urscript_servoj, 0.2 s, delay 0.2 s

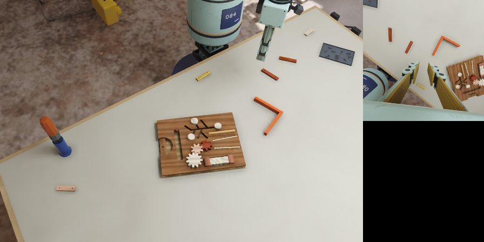R joints 17 25 139 -5 16 -48, 500 -152 217, 1 -3 -100, 59 -81 3, 32. Torso joints 155. Base. Camera 1096 -891 1103, -47 29 -83, 54 84 -1
servoj([0.2962, 0.4353, 2.4174, -0.0954, 0.2859, -0.8428])
rq_move(209)
set_torso([0.155])
set_base([0.000, 0.000, 0.0000])

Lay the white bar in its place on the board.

servoj([0.1132, 0.4654, 2.4626, 0.0092, 0.2184, -0.9025])
